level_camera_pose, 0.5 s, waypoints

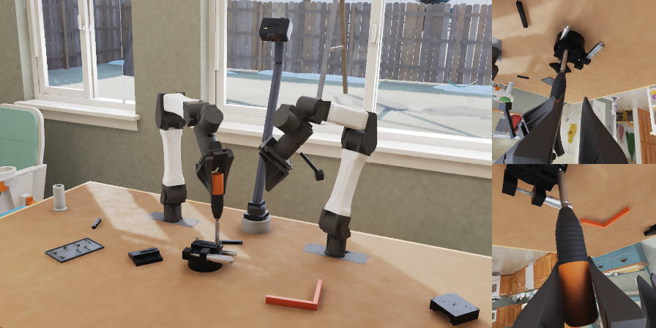R -72 500 1426, 32 71 -62, 89 -1 46, 36. L 75 470 1394, -65 76 3, -3 1 -100, 24. Camera 728, 1 28 96, 100 -2 0
R482625606532571438589499546036 L519618599435576503497501400024

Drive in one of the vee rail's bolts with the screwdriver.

R482625606532571438589499546026
